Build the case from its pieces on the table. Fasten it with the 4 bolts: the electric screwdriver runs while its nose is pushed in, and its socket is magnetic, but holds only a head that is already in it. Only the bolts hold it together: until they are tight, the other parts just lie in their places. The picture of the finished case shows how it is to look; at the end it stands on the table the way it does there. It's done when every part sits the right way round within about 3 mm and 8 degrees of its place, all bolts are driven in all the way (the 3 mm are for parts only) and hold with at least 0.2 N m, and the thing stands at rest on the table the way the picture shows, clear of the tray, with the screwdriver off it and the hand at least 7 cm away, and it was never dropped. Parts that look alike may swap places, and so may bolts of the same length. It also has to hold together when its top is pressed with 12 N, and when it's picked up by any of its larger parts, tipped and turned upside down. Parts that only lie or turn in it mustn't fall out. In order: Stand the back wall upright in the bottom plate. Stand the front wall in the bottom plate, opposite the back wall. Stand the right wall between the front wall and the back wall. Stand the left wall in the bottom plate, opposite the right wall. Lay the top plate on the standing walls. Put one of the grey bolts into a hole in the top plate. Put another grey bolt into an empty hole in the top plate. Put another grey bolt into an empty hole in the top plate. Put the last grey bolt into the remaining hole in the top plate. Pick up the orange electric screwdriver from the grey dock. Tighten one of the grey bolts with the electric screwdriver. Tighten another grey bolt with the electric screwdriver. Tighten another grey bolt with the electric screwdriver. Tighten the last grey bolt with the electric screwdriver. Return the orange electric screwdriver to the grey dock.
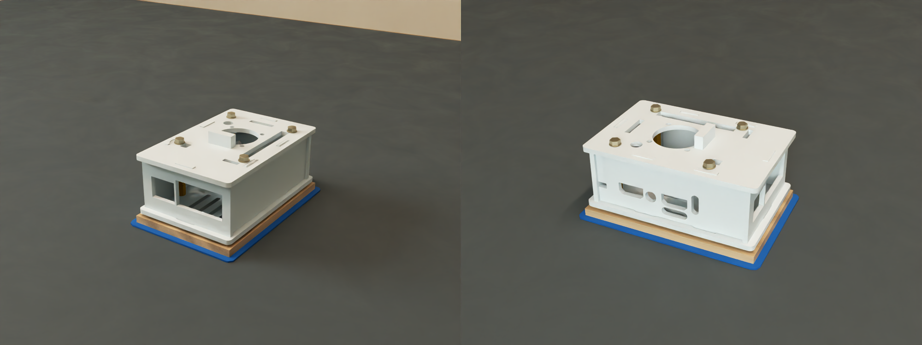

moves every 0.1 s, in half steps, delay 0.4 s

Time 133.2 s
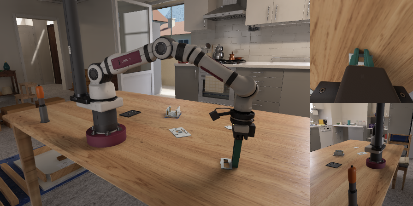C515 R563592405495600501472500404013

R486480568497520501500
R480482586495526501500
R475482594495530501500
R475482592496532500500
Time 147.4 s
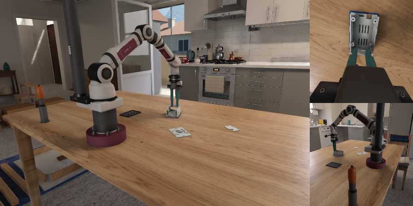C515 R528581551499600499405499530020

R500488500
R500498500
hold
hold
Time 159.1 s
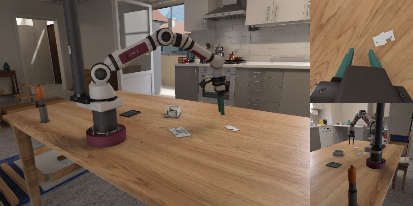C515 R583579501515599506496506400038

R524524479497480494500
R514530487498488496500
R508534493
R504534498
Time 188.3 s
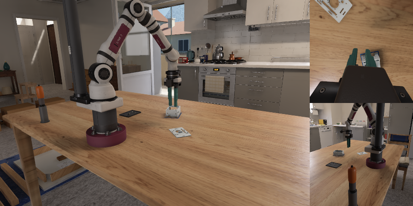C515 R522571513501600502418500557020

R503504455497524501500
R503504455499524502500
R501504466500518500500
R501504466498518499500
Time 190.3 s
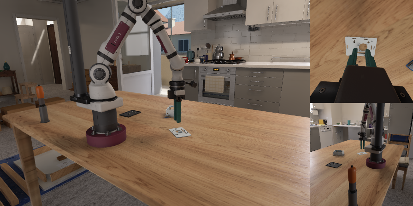C515 R523580474499600501475499597020

hold
hold
hold
hold
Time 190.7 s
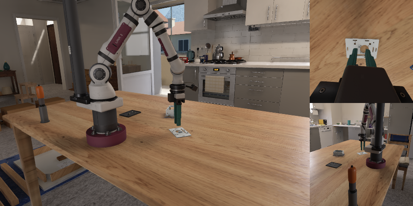C515 R523582474499600500477500597020

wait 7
R500502500
R505510499500496500500
R509522496500494500500
R514534496500494500500
R514540496500494500500
R509534496501494498500
R504524498
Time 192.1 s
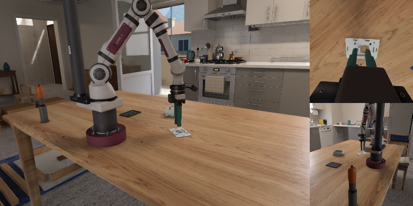C515 R524584473499600500475500597020

R500512500
hold
hold
R500500500498500499480
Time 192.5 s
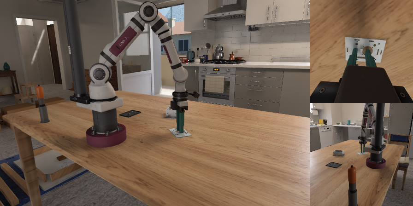C515 R526591473499600501471499596020

hold
hold
hold
hold
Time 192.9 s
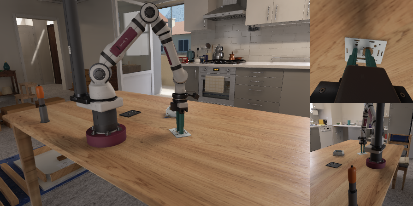C515 R526592473500600500471500596020

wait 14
R500496500
R500486500
R499474502
R500464504502496501500
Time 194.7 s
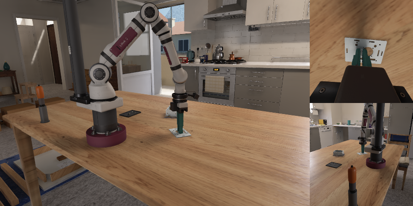C515 R526592473500600500471500596004

R500464512501488503500
R501470519499480502500
R502478529500468500500
R502480540500454500500
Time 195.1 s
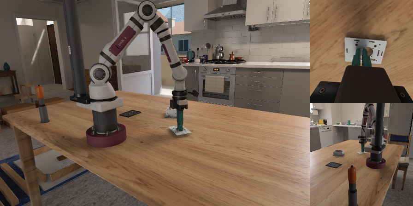C515 R526588473501600500471500596004

R503480550502444501500
R503480555502442501500
R502484548502450501500
R501488535502462501500
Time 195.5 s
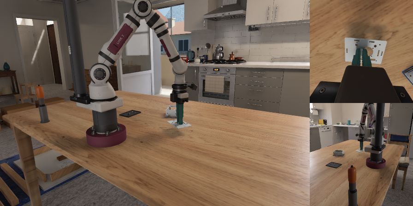C515 R526582478500600500453500588004

R500492528502472501500
R501492526503474499500
R500490532502466501500
R500486544500454500500
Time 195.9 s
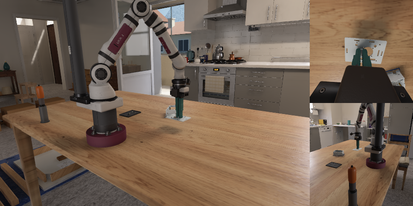C515 R527578488500600499424500565004

R498488547500452500500
R500490539502462501500
R499494530502470501500
R501494526503474499500
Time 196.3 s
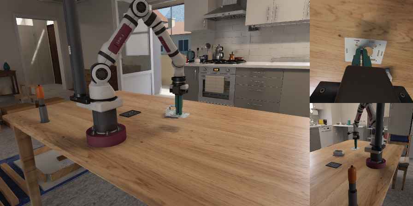C515 R528576494499600500411500545004

R501494531502470501500
R499492541500458500500
R499492546500452500500
R499492541502458501500
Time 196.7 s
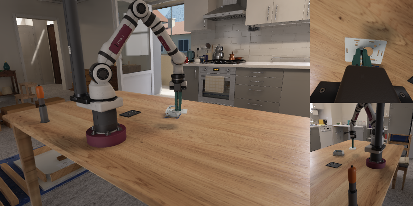C515 R528575502500600500402500519004

R500494532502466501500
R498496524503474499500
R497498529501472498500
R498496540500462500500
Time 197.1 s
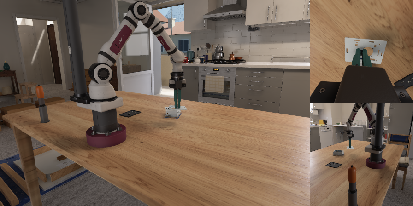C515 R528573511500600499401499489004

R496494546500454500500
R497494542502454501500
R498496536502462501500
R500498528502474501500
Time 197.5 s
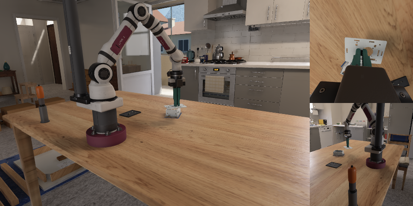C515 R528572518500600499405500467004

R500498528503474499500
R498498536501464498500
R497498549500452500500
R496498558500442500500
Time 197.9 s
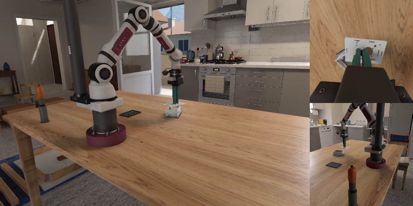C515 R527571527499600499419499441004

R496502558502442501500
R498504547501450505500
R499510534502464513500
R501520522501478519500
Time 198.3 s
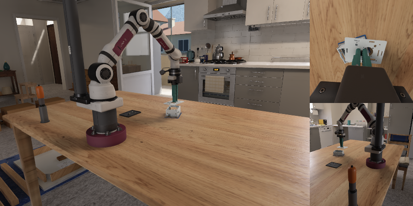C515 R527571536500600499440499420004

R504526509500488521500
R503522502500494521500
R503516499498498515500
hold
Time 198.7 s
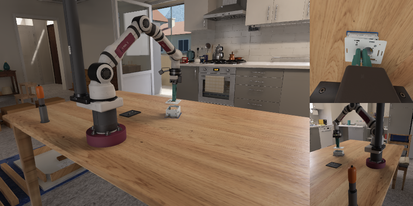C515 R526572545494600499469497405004

hold
hold
hold
hold
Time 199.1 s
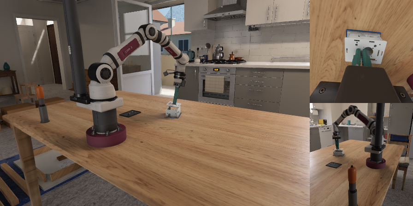C515 R527577545481598497474492404004

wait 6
R500502500
R499506502
R499510502
R499510502
R499508502
R500506500
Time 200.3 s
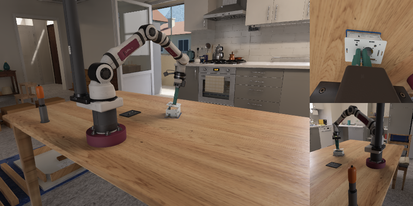C515 R527577545481598497473492404004

R500504500
R497502501
hold
R496502500
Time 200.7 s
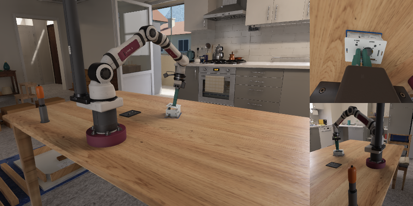C515 R526579546481598497473492404004

hold
R497500498
R498500496502500501500
R498502496
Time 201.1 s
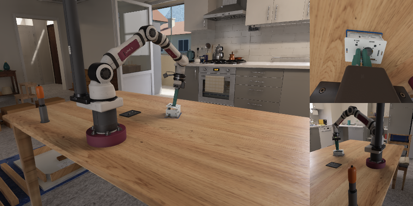C515 R526579546482598497473492404004

R497502498504500500500
R497502498505500499500
R497502498505502496500
R496502500505502496500
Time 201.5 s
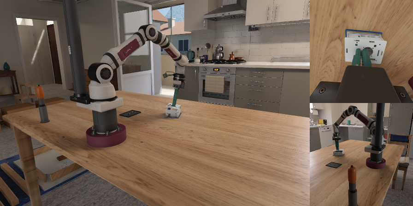C515 R526579546482598498473493404004

R497504498504504498500
R497504498504504498500
R497502498502502497500
R497502498501500494500
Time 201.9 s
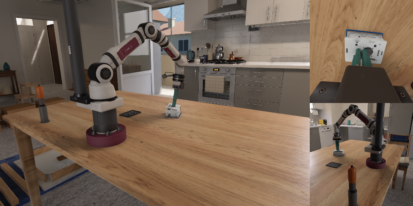C515 R526580546485599502473498404004

R497500501501500494500
R497500501501500494500
R499500502500500496500
R499500502500500496500
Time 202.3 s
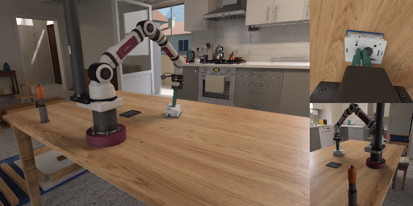C515 R526580546488599505471501404004

R499500502501500494500
R497500501500500493500
R497500501500500493500
R498502499499500495500
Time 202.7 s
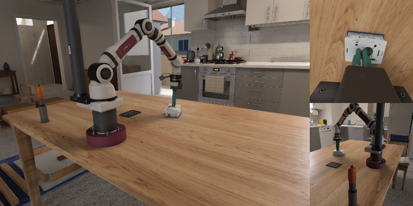C515 R526580546493600505471503404004

R500500500500500496500
R501500498
R503500499499500497500
hold
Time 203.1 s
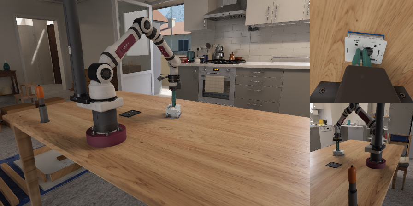C515 R526580546499600505471505404004

R500500500498502499500
R500502500496502502500
R500502500495500501500
R499502502
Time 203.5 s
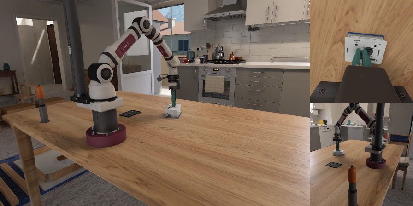C515 R526580546502600505471505404004

R497504501497500501500
hold
R497500501499498502500
R500502500
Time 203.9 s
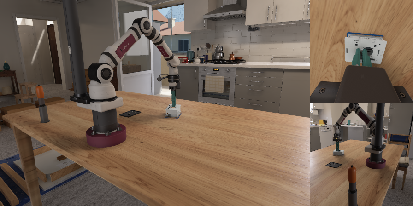C515 R526580546501600502471502404004

R500502500497500501500
R500502500
hold
hold
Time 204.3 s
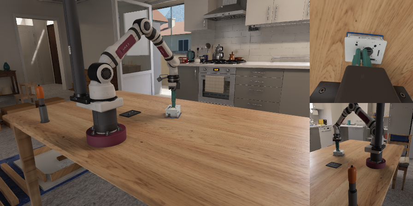C515 R526581546500600501471501404004

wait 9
R500502500500500500522
hold
R500500500
R500498500
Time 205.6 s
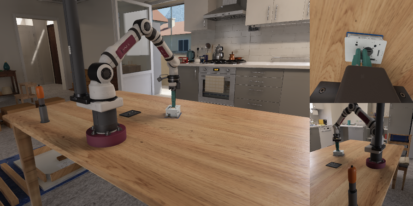C515 R526581546500600500471500404004

hold
R499492502
R497486501
R498480499
R500478500
R502484501
R500494500
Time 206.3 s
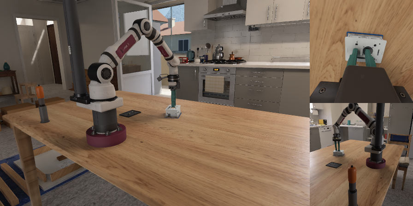C515 R526580546500600500471500404026

hold
hold
hold
hold
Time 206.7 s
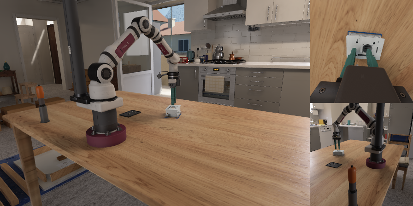C515 R526576546500600500471500404026

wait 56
R500496500
R500488500
R497482501500498500500
R491482504500496500500
R476486505500490500505
R458492508500480500500
R445494512500474500518
